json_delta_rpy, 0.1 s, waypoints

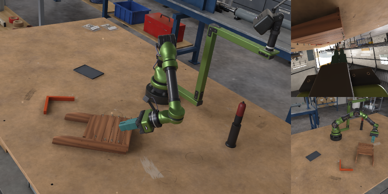R 437 249 882, 57 -68 -47, 77 64 0, 6. Camera 1159 1131 1696, -59 -63 -51, -77 62 11

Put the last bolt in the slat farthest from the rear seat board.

{"arm": {"position": {"x": -0.5, "y": 18.9, "z": -1.8}, "rotation": {"roll": -6.5, "pitch": -5.7, "yaw": 4.1}, "grip": 0.00}}
